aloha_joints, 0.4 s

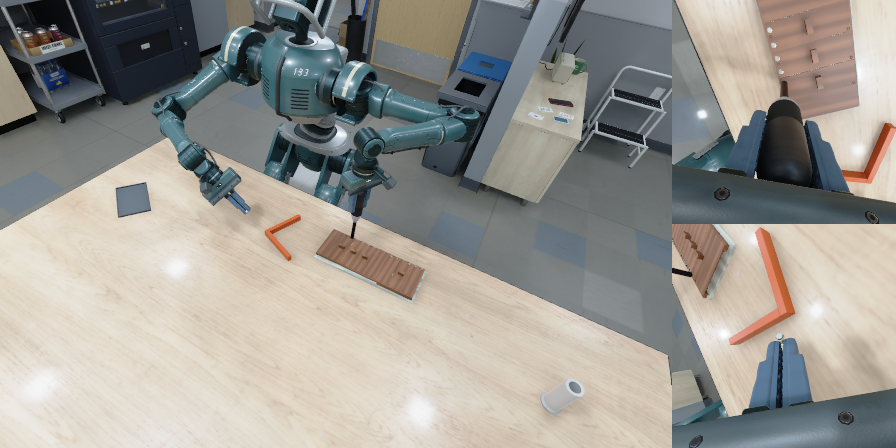R joints 60 24 -73 92 -86 62 4, 422 64 843, -17 68 -71, 74 -39 -55, 2. L joints 70 96 -68 133 -87 91 -79, 290 372 923, 0 0 -100, 90 -44 0, 33. Torso joints 340. Base. Camera 1007 639 1612, -64 -29 -71, -49 87 9
[1.224, 1.671, -1.182, 2.317, -1.512, 1.582, -1.375, 0.30, 1.049, 0.413, -1.266, 1.607, -1.497, 1.086, 0.064, 0.01, 0.340, 0.000, 0.000, 0.000]

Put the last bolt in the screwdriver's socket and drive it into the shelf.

[1.218, 1.674, -1.190, 2.318, -1.520, 1.568, -1.377, 0.00, 1.006, 0.199, -1.297, 1.493, -1.593, 0.946, -0.335, 0.00, 0.340, 0.000, 0.000, 0.000]
